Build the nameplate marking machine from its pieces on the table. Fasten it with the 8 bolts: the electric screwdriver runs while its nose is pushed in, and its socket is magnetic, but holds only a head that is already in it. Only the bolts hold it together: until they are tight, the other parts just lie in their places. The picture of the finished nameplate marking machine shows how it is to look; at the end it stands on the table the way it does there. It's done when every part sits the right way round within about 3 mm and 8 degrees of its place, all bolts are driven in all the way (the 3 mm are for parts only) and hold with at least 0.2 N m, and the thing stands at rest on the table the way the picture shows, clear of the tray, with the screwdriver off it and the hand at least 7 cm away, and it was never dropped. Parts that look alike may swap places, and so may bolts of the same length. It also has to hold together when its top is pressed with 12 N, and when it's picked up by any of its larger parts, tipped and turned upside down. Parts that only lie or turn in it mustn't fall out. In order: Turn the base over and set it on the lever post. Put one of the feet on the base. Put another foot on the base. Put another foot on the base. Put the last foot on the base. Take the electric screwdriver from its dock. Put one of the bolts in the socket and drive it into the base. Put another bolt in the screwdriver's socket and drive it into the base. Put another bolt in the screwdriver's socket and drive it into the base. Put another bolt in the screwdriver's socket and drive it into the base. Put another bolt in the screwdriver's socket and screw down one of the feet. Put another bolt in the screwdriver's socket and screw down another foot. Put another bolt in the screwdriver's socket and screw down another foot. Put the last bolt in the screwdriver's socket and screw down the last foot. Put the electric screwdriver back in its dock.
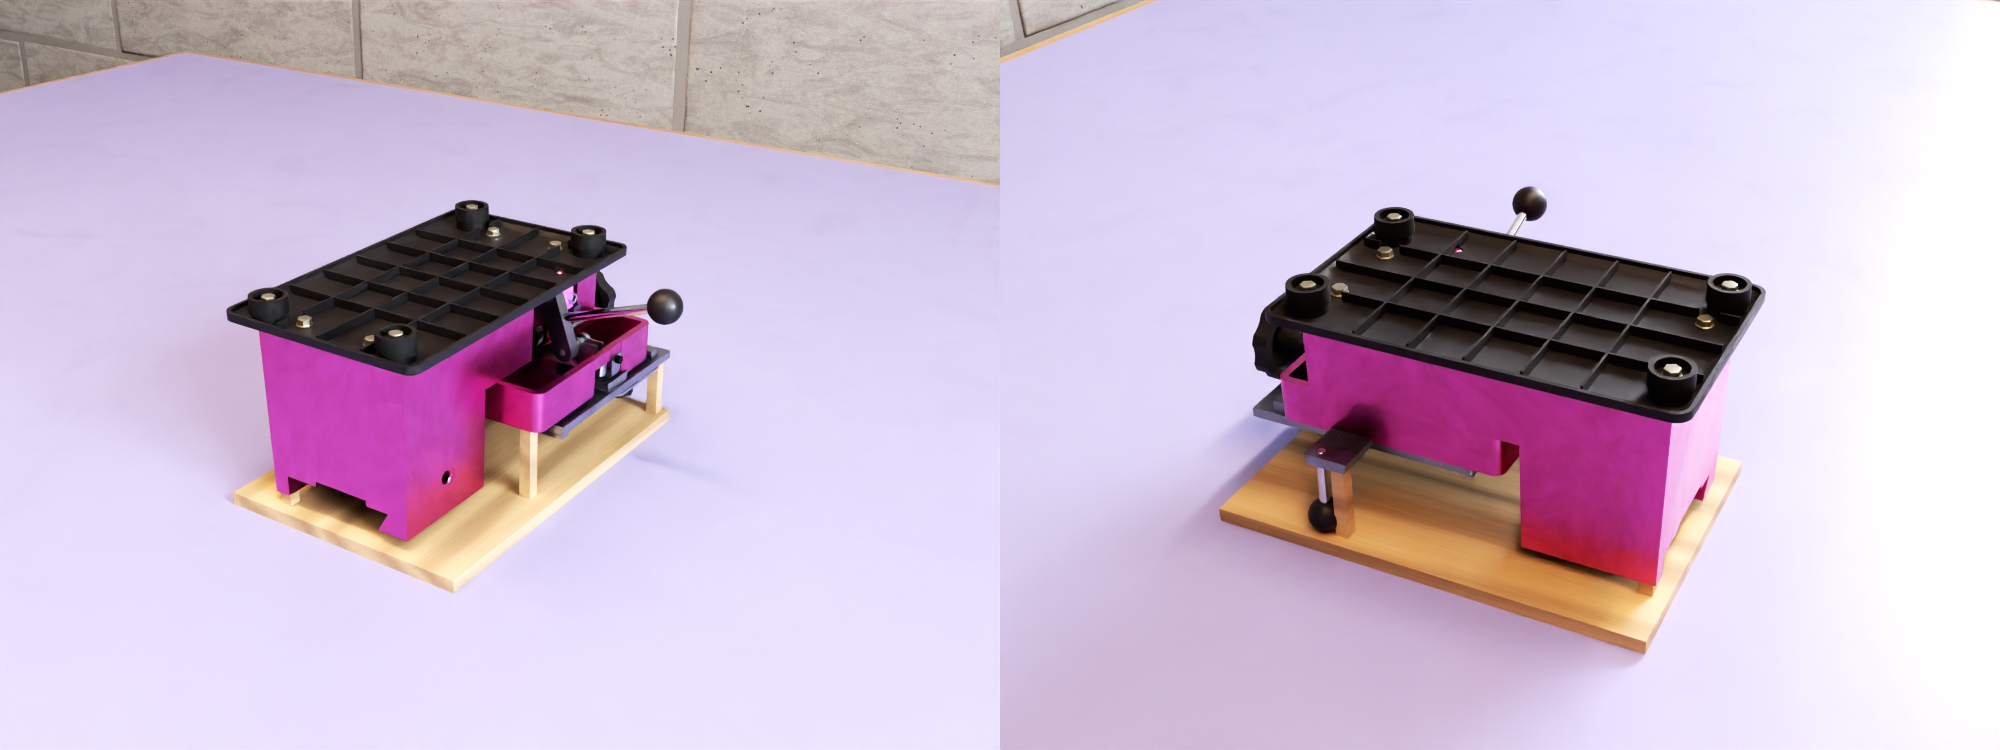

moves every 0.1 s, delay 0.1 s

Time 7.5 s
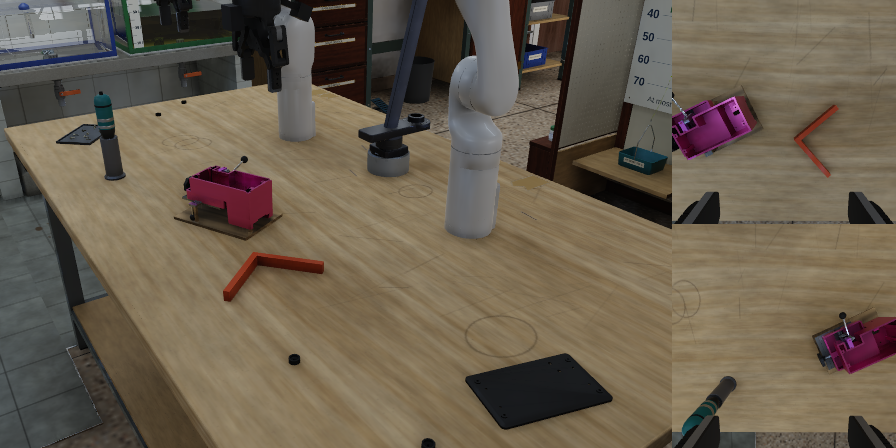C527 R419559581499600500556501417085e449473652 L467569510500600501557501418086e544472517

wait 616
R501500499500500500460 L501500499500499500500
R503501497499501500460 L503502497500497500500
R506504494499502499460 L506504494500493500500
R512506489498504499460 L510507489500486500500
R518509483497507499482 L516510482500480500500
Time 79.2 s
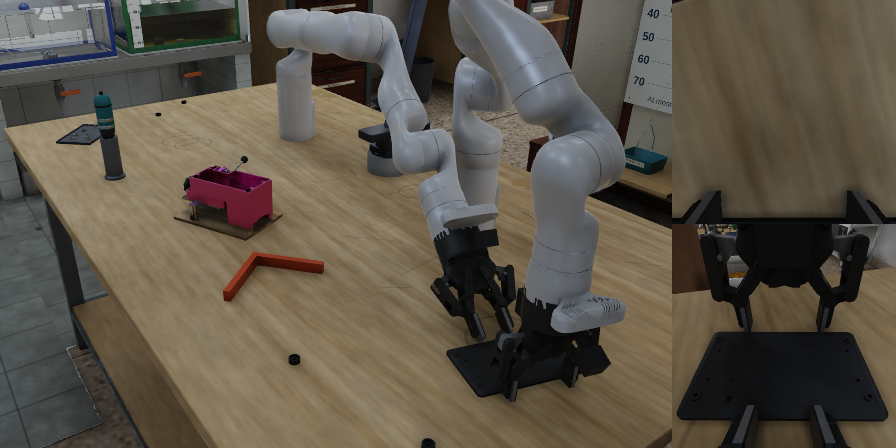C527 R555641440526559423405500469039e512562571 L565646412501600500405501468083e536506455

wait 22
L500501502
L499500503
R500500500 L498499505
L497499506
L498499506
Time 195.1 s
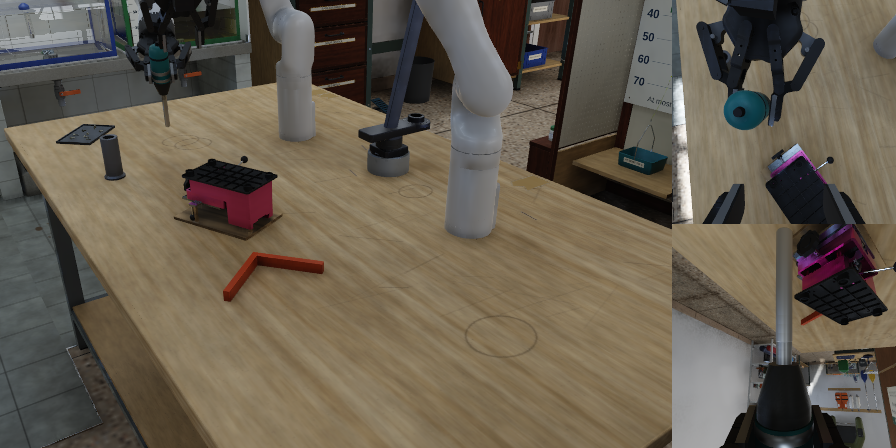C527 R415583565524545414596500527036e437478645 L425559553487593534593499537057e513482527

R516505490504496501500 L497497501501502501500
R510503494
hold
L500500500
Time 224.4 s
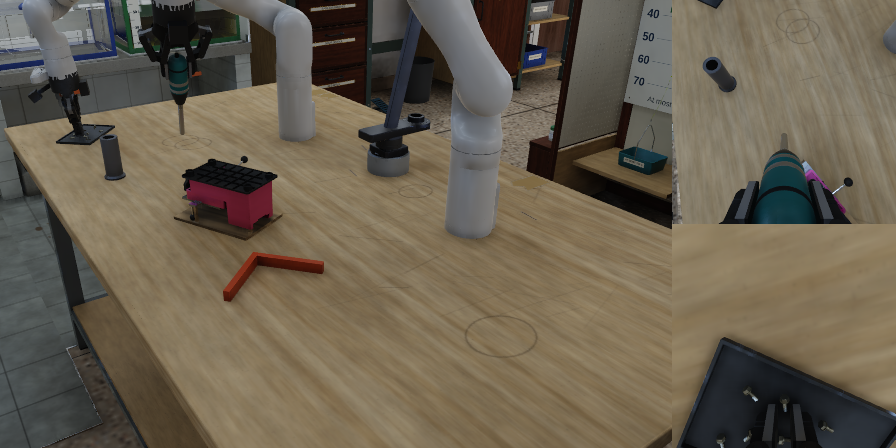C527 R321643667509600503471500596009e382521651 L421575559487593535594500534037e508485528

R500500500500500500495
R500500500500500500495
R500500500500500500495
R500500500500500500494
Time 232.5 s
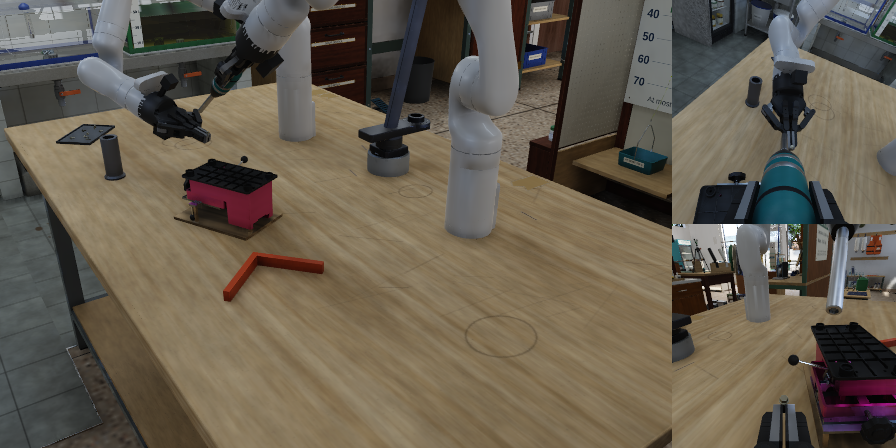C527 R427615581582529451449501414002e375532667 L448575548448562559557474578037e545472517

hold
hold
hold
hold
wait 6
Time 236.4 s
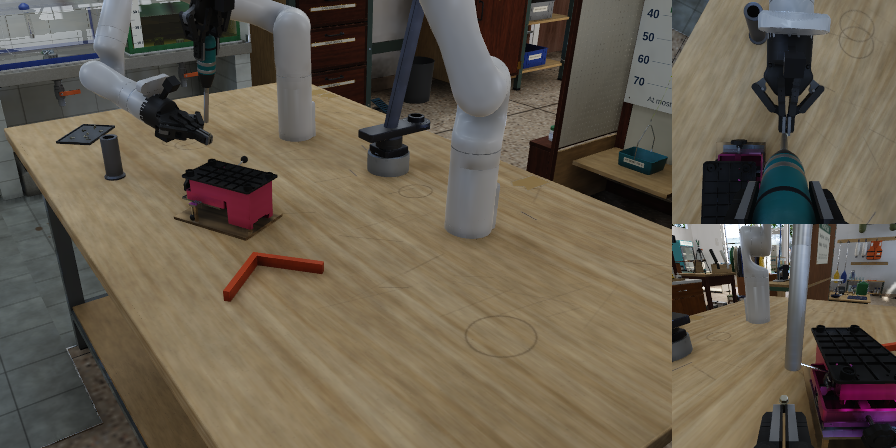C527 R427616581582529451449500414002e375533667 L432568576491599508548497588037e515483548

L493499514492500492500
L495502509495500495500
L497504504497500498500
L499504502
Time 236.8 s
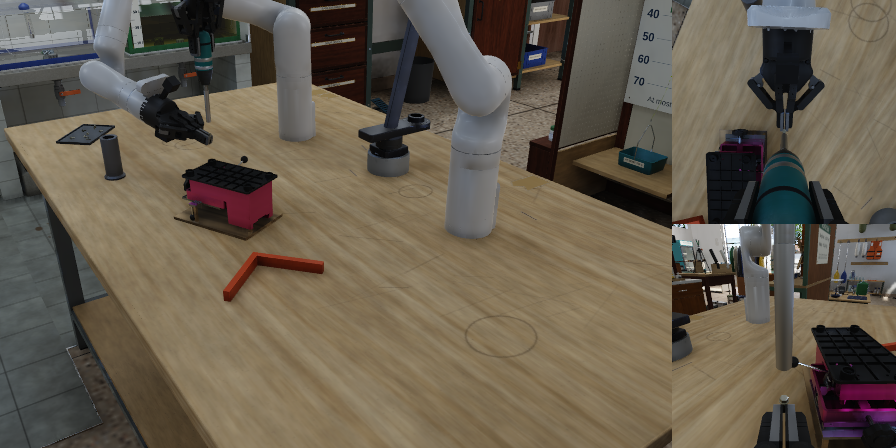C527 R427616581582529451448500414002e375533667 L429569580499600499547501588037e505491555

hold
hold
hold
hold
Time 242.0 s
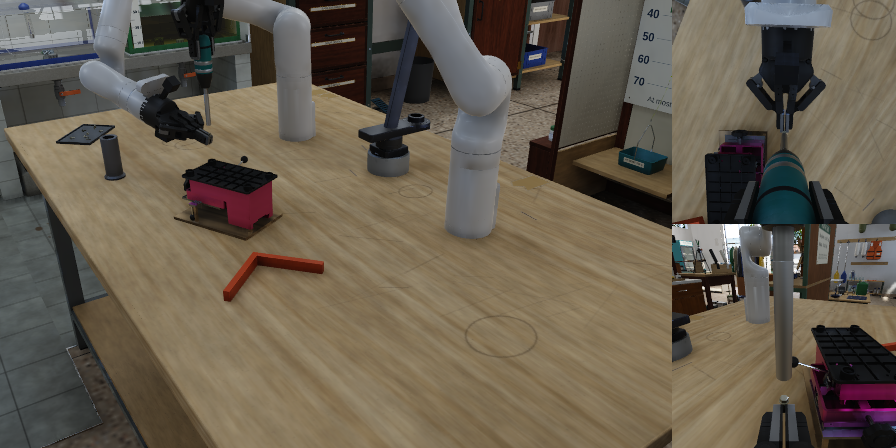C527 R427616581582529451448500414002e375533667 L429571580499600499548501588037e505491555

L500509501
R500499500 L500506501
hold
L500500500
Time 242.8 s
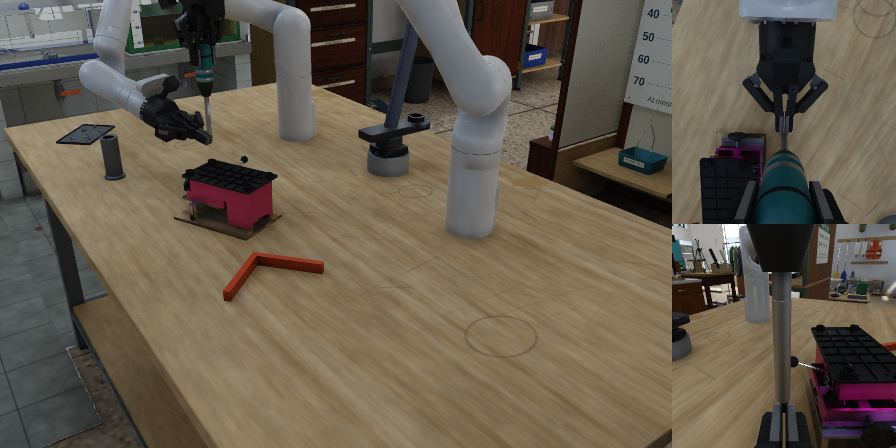C527 R427616581582529451448500414002e375533667 L429575580499600499548501588037e505491555

hold
L500502500
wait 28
L500500500
L500498500
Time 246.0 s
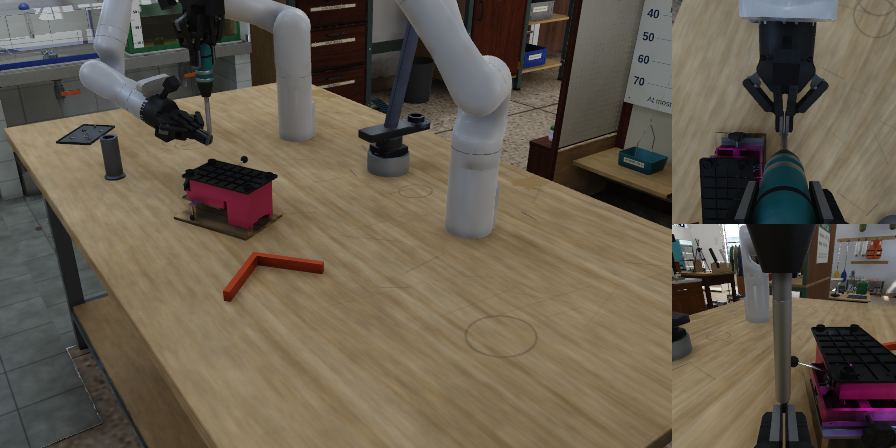C527 R427616581582529451448500414002e375532667 L429575580499600499548501588037e505491555

L500498500500498500500
L499498499500495500500
L499499499500495500500
hold
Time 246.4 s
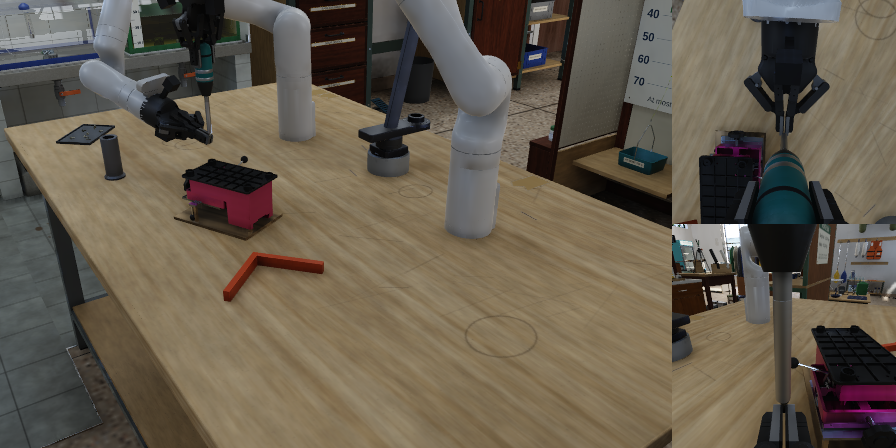C527 R428615581582529451448500414002e375532667 L429574580500600499544501590037e504492556

L500499500
L500499500
L500500500
L500500500
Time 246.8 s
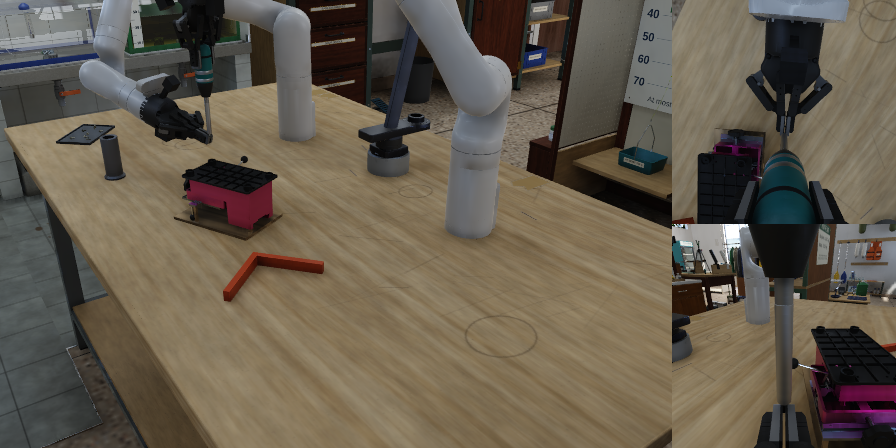C527 R427615581582529451448500414002e375533667 L429575580500600499543501590037e504491556

L500501500
L500501500
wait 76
R500500500500500500514
R500500500500500500504
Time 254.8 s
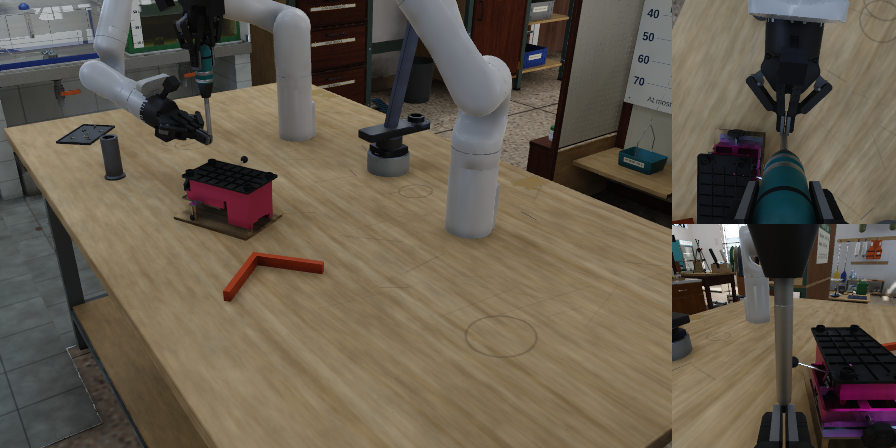C527 R427616581582529451448500414002e375532667 L429575580499600499543501590037e504491556

R499499500
R496498502 L500498500
R492498505 L500494499
R487497508501500500500 L500494497
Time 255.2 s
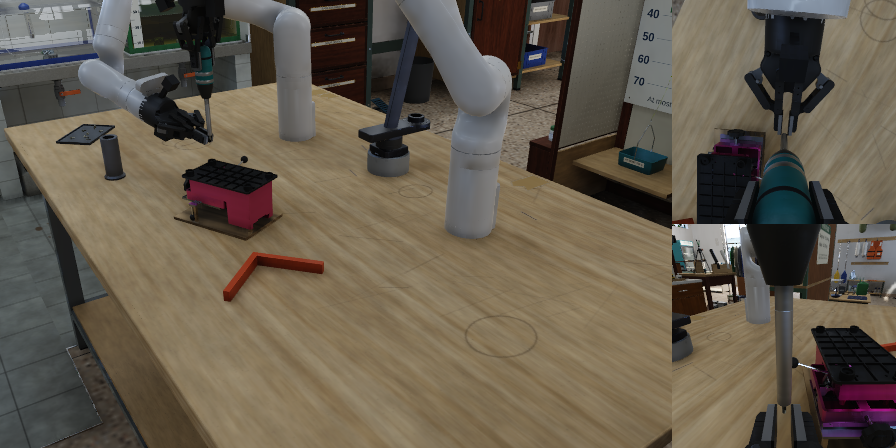C527 R426615582582529451448500414010e375532668 L429575580500600499543501590037e504491556

R484495511503500501500 L501494493
R483495513506501501500 L502496485
R482495516508502502500 L503498477
R479494520511502503500 L504500468
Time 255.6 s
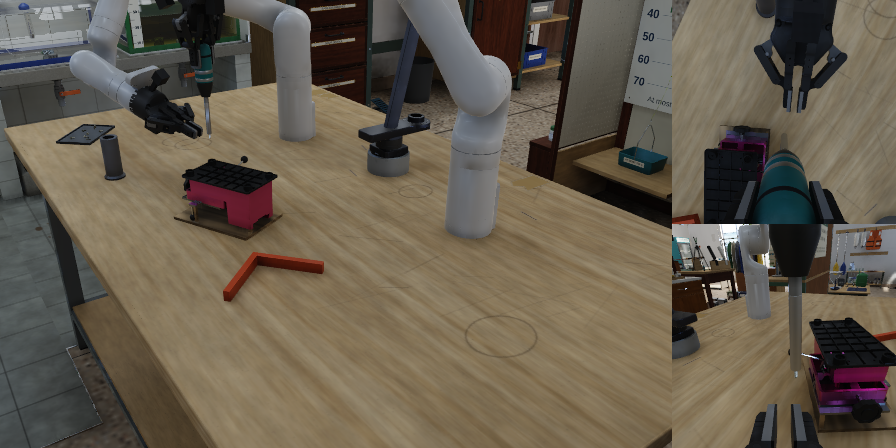C527 R419613587581534452447506415010e377527670 L430574574499600499543501590037e506489553

R474492524515502503500e517471496 L506500462
R469492528518503504500 L505501461
R467492531519504505500 L504500465
R465494533520505505500 L504501472
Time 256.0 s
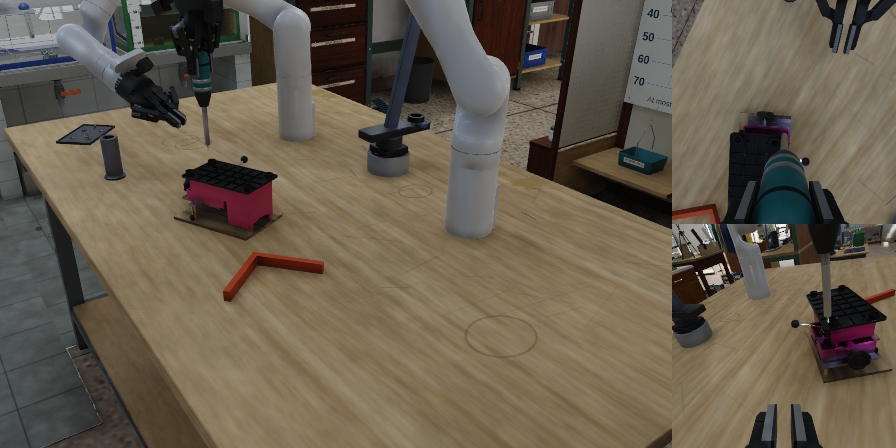C527 R406610599576550458442523422010e385514669 L432575558499600499543501590037e510486545

R464495533520506505500 L503501480
R463497533519506506500 L502506488
R463498535519506507500 L501509494
R463501535519507507500 L500509498
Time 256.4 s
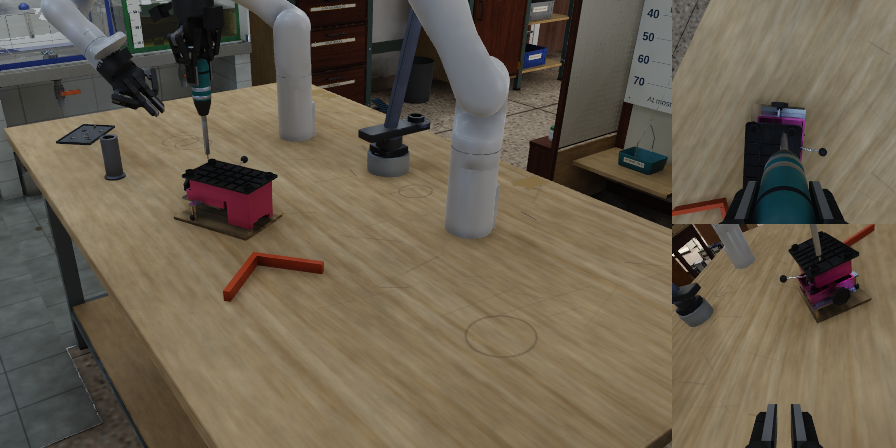C527 R391609613567566468432538437010e391507668 L433577552499600499543501590037e510485543

R463502534519508507500 L500506500
R463504534519508507500
R463504534518508508500e504495488 L500500500
R464507535518509509500
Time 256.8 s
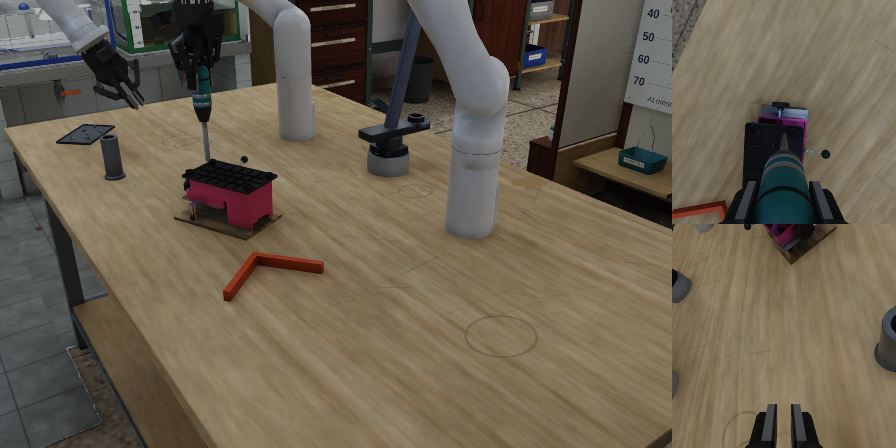C527 R375610628557580480421545458010e393504665 L433579552499600499543501590037e510485543

R464509534518510509500
R463511534517510510500
R463512535516511510500
R464514535516511510500
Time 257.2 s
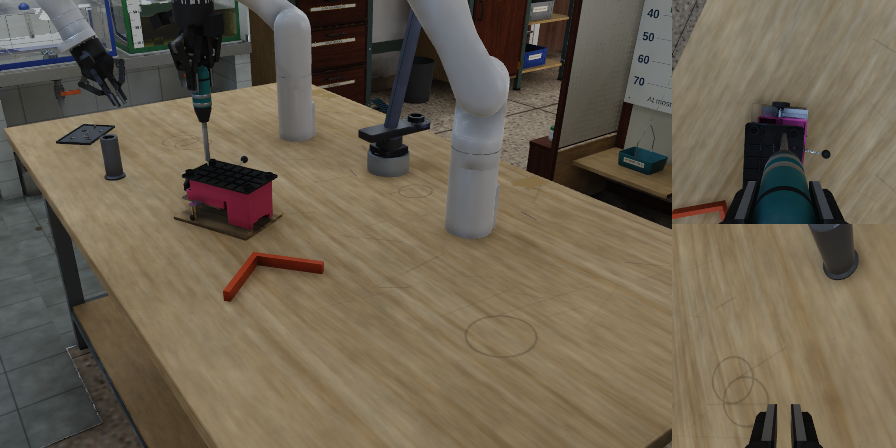C527 R361614641545589492412542479010e393504662 L433579552499600499543501590037e510485543

R464515534516511511500
R463516533515511512500
R462517534514511512500
R463519534514511512500
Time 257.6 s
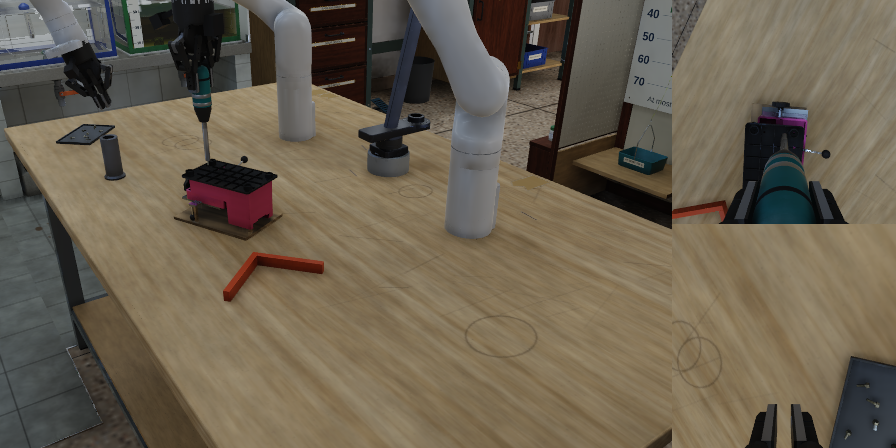C527 R343622657529596507404528505010e391507659 L433579552499600499543501590037e510485543

R464521533513511513500
R466520530512510513500
R471519527510509511500
R476516521508507509500
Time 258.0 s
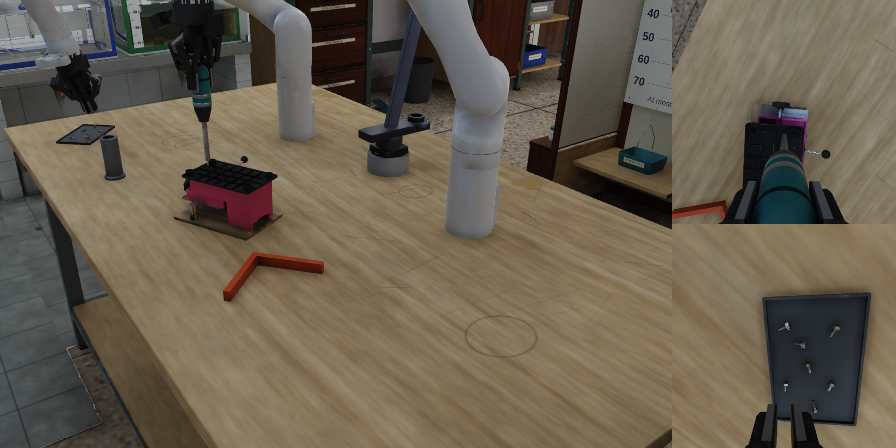C527 R329630671515597520403510524010e387513656 L433579552499600499543501590037e510485543

R482514516506505508500
R488515509503503506500
R494517505502502503500
R498516503
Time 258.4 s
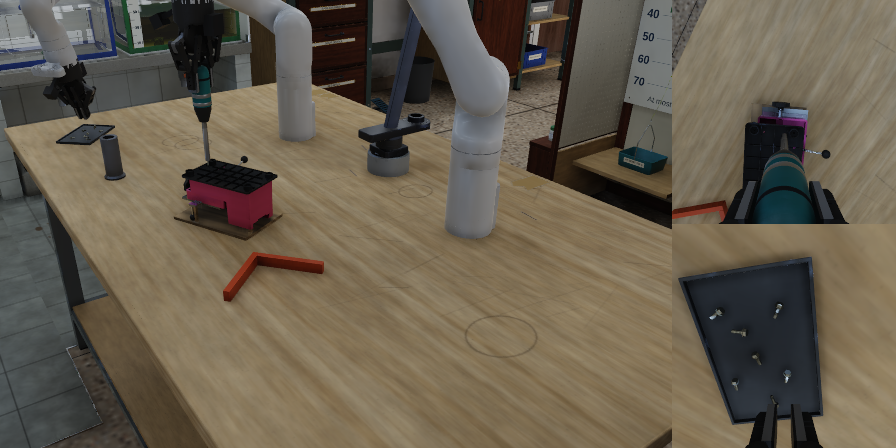C527 R323636676509596525405501530010e384516654 L433579552499600499543501590037e510485543

R499511500
hold
hold
hold
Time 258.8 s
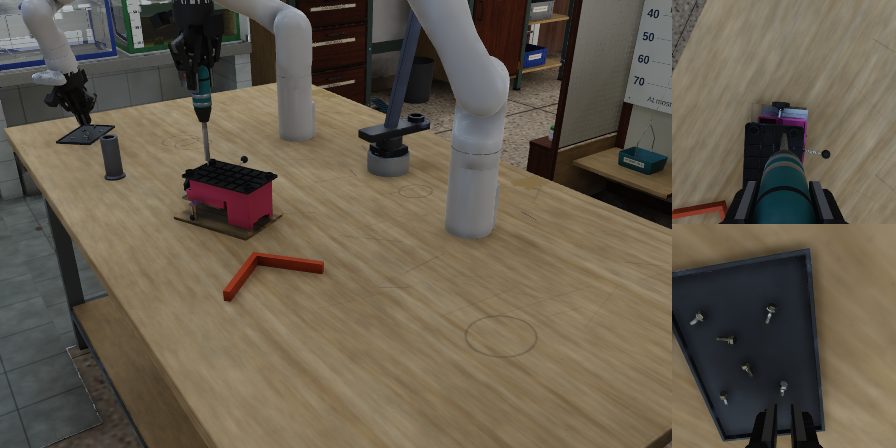C527 R323639676509596526405500530010e383518654 L433579552499600499543501590037e510485543

hold
R500500500
hold
hold
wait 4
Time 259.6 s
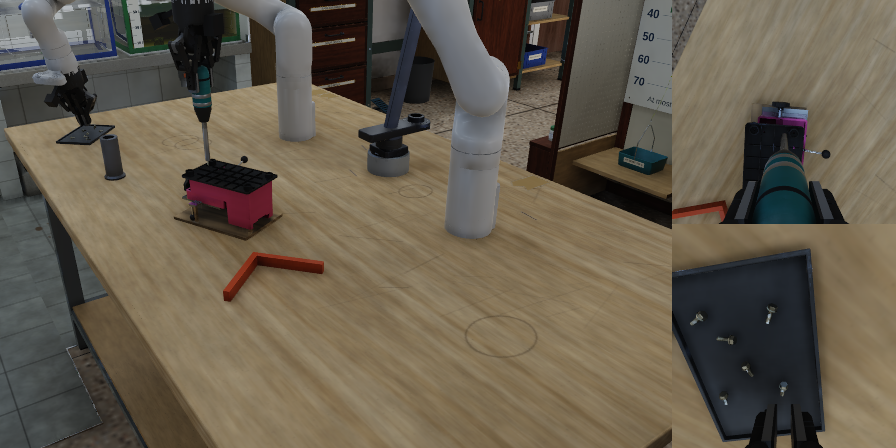C527 R323639676509596526405500530010e384518654 L433579552499600499543501590037e510485543

hold
hold
hold
hold
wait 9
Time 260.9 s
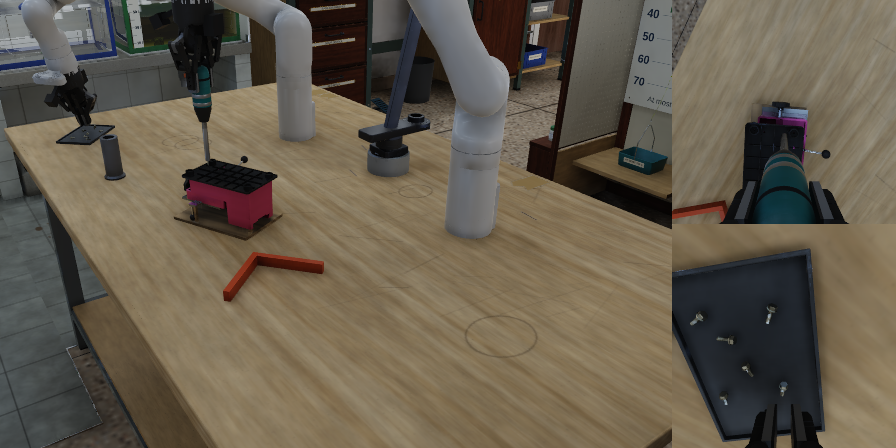C527 R323639676509596526405500530010e384518654 L433579552499600499543501590037e510485543

hold
hold
hold
hold
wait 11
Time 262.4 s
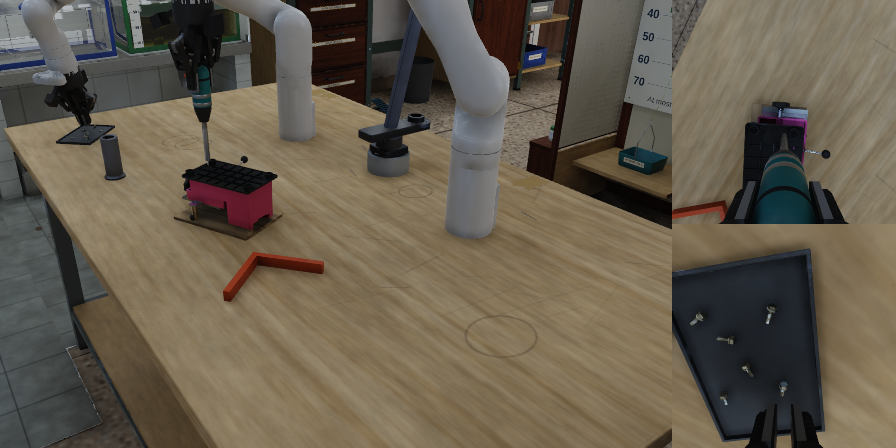C527 R323639676509596526405500530010e384518654 L433579552499600499543501590037e510485543

hold
hold
hold
hold
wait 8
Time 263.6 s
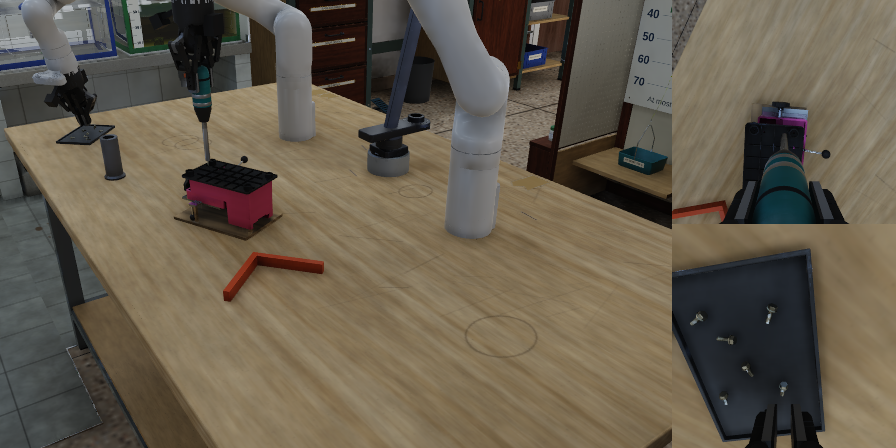C527 R323639676509596526405500530010e384518654 L433579552499600499543501590037e510485543

hold
hold
hold
hold
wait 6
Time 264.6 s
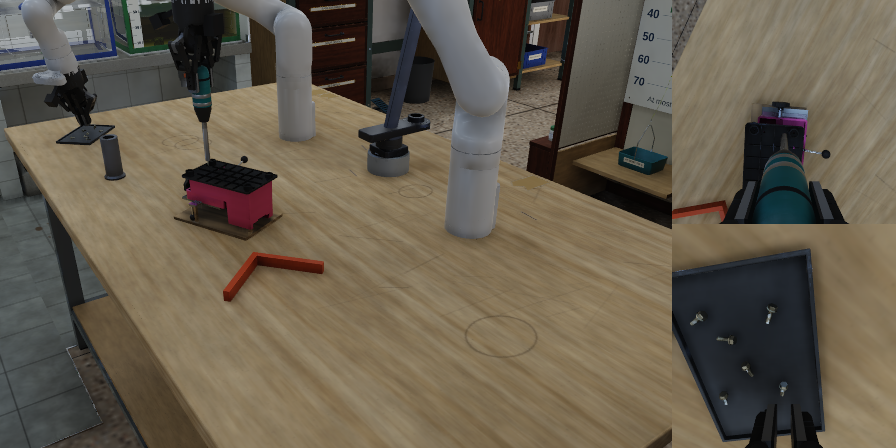C527 R323639676509596526405500530010e384518654 L433579552499600499543501590037e510485543

hold
hold
hold
hold
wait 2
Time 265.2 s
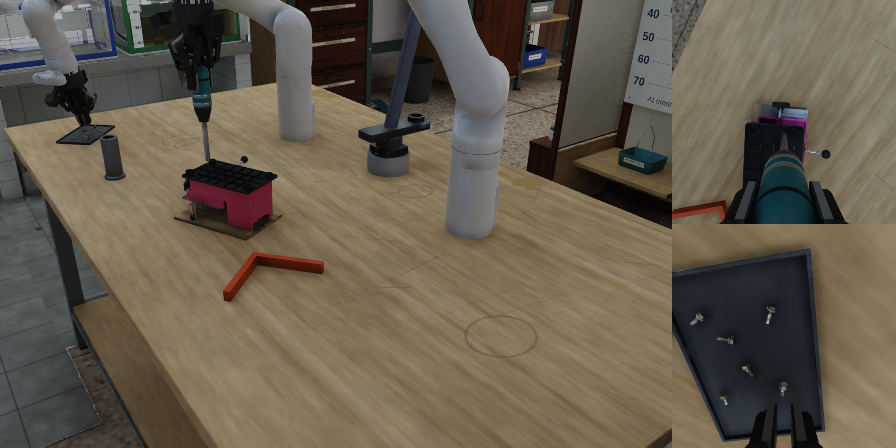C527 R323639676509596526405500530010e384518654 L433579552499600499543501590037e510485543

hold
hold
hold
hold
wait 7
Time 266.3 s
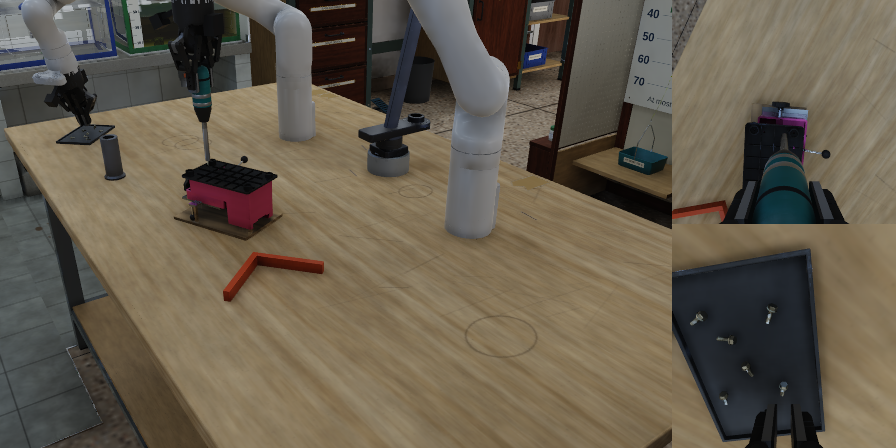C527 R323639676509596526405500530010e384518654 L433579552499600499543501590037e510485543

hold
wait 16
R500501500500501500500
R500502500500504500500 L501500501
R500505500500506500500 L501502501
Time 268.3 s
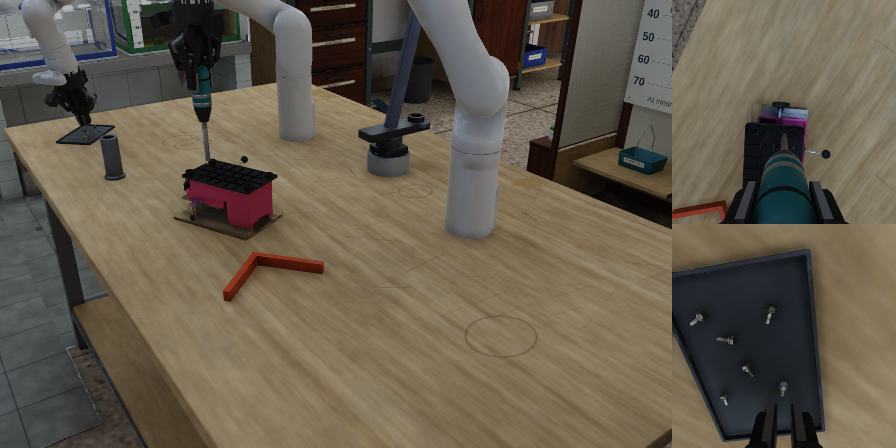C527 R323639676509596526405500531010e383518654 L433579552499600499543501590037e510485543

R501507499500507500500 L501502501
R501507499500506501500 L500501500
R500506499 L500501500
R500504500500501500500 L500501500
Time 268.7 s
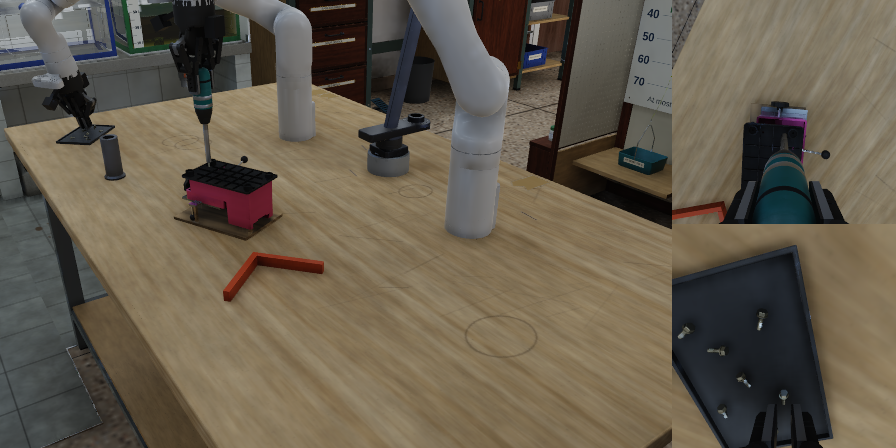C527 R323642676510596525408500540010e382520653 L433580552499600499543501590037e510485543

L500501500
R500500500500500500490 L500501500
hold
L500500500
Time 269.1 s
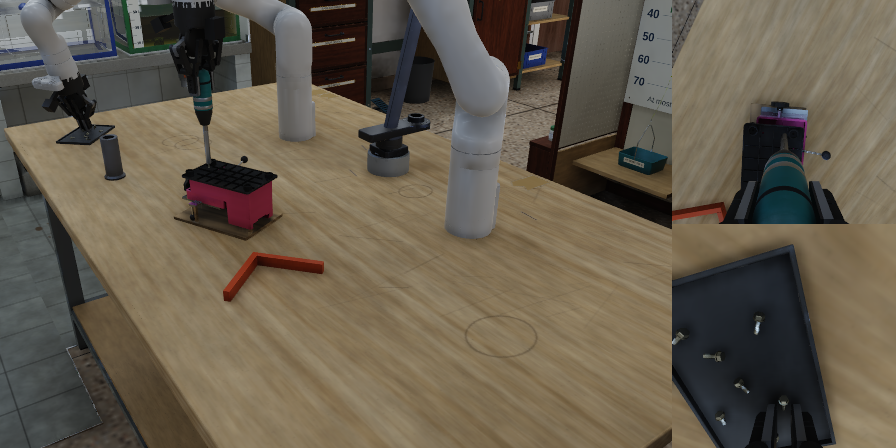C527 R323643676511596525408500540009e382521653 L433581552499600499543501590037e510485543

hold
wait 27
R500497500 L500500500
R500493500 L500502500e500501504
R500486499e505493497 L500504500
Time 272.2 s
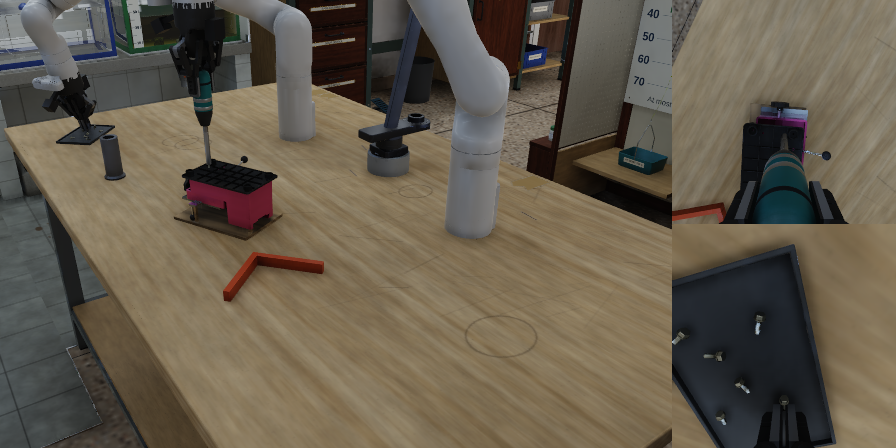C527 R323642676511596525408500540002e382520653 L433582552499600499543501590037e510485543

R502481498499499499500 L500505500
R506481493498498498500 L500506500
R511486490497496496500 L500508500
R519491483496494494500
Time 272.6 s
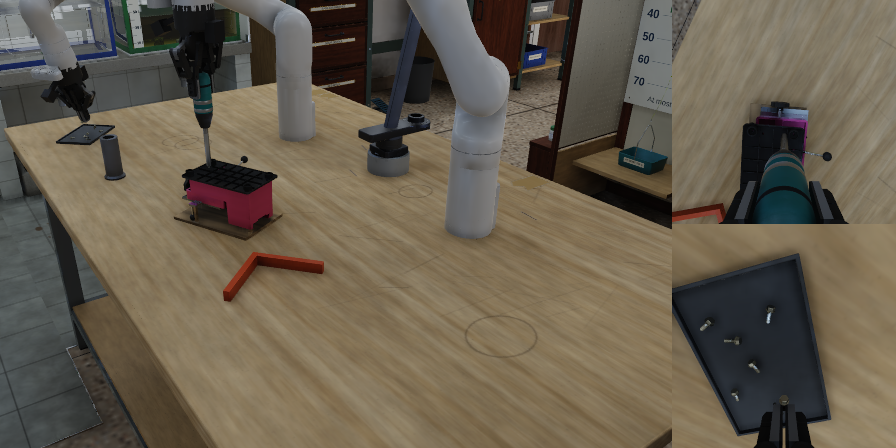C527 R325634674512597523408502538002e385516653 L433583552500600499543501590037e510485544

R524491478494492492500 L500506500
R530489472491490491500
R535489469489488489500 L500506500
R537488467488487489500
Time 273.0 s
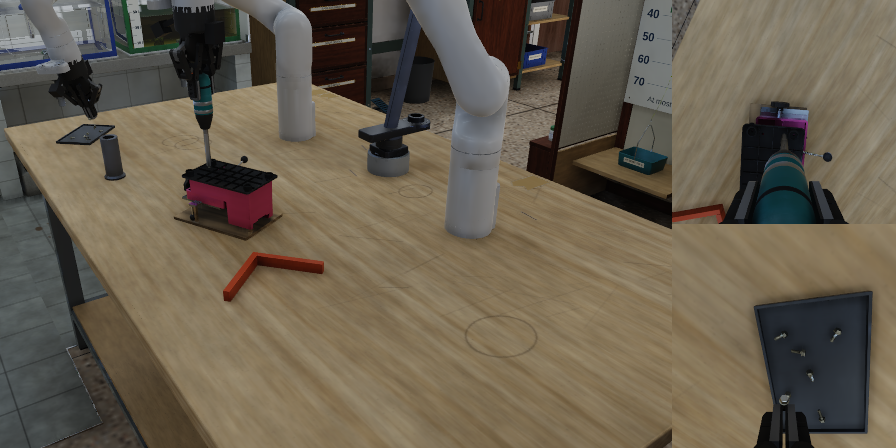C527 R336630664520597515404516524002e389510655 L433583552500600499543501590037e509485544

R537488465488487489500 L500506500
R538489465487488490500
R539490464486488490500
R539491465486487490500e506493505 L500506500
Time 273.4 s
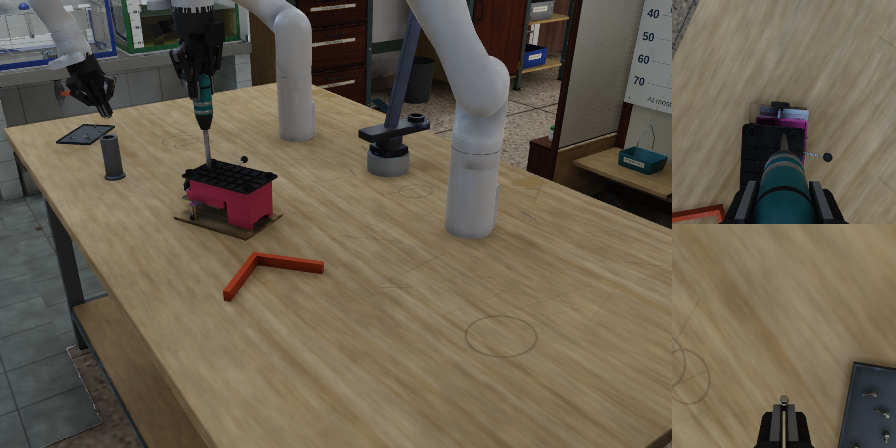C527 R353625649532595503405532501002e393505658 L433583552500600499543501590037e509486544

R539491465486487490500
R538492465485488491500
R539493466484488492500
R539493465484489493500
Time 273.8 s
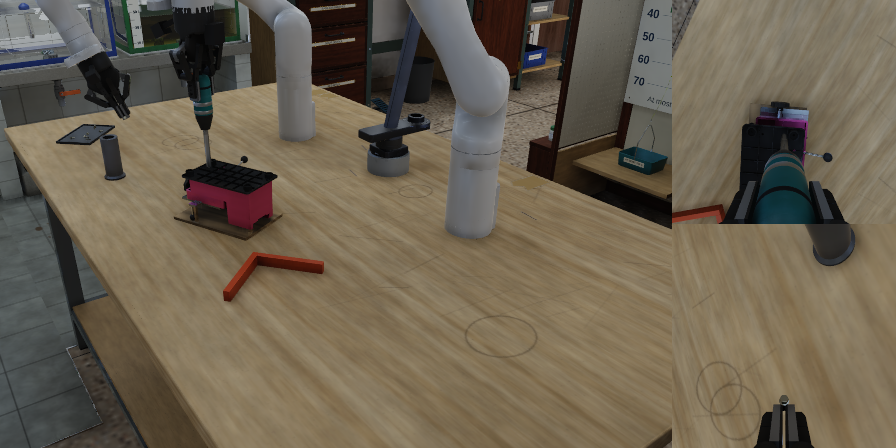C527 R369621634545589491412542476002e395502660 L433583552500600499543501590037e509486544

R538494464484489493500
R538495465483489493500
R539496465483489493500 L500506500
R539496465483490494500
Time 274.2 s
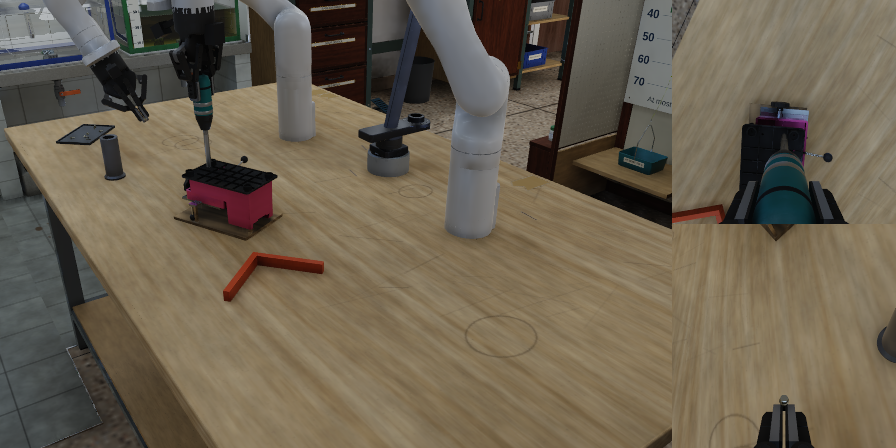C527 R386618618555581479423541451002e395502663 L433584552500600499543501590037e509486544

R538497465482490494500e495506503
R537497465482491495500
R538499464482491495500
R538500464481492496500 L501506500
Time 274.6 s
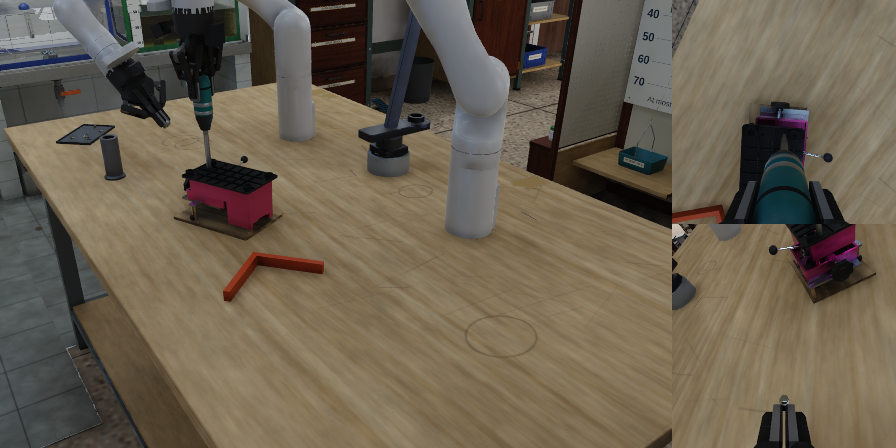C527 R403616603565569469434531431002e392505664 L433584552500600499543501590037e509486544

R537500465481493496500
R535501468482494497500
R532501470483494497500
R527501475485496498500 L500506500
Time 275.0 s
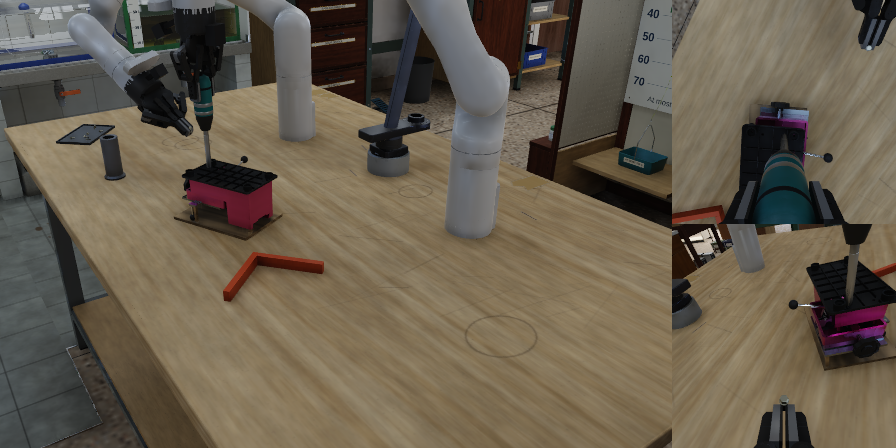C527 R419615589572556460444514418002e386513665 L433584552499600499543501590037e510485544

R521501480488497498500
R514501486492498499500
R509501491495499499500 L500506500
R505501495
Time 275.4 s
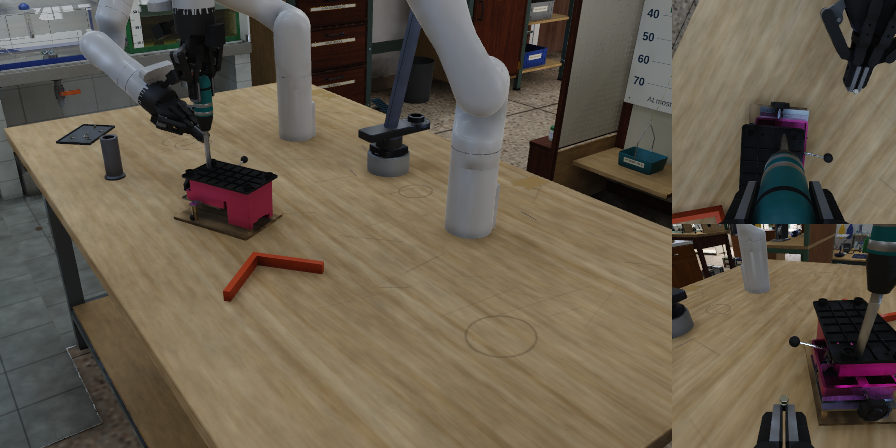C527 R427615581576548455449502414002e382519666 L433584552500600499543501590037e509485544

R501501499499500500500
hold
hold
hold
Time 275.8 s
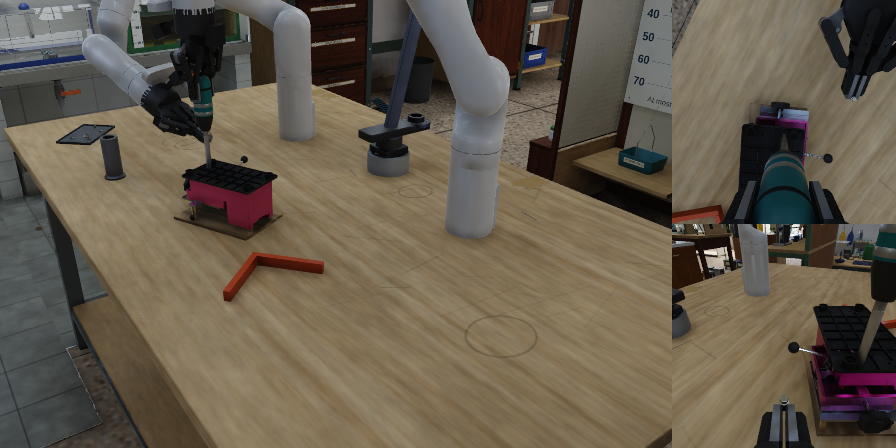C527 R428615581576547455449500414002e382519666 L433584552500600499542501591037e509485544

hold
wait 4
L500505500
L500501500
L500496500
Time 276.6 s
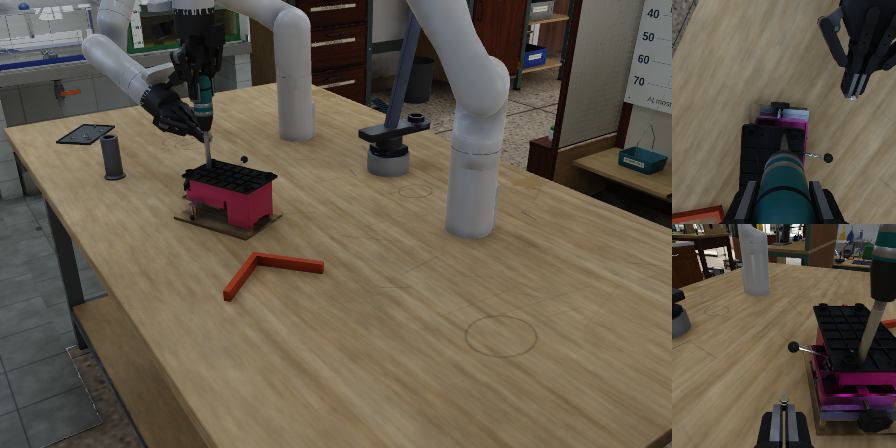C527 R427615581576547455449500414002e382519666 L433584552500600499543501590037e509485544

L500487501
L500478503
L499473509500501500500
L498481515500502499500
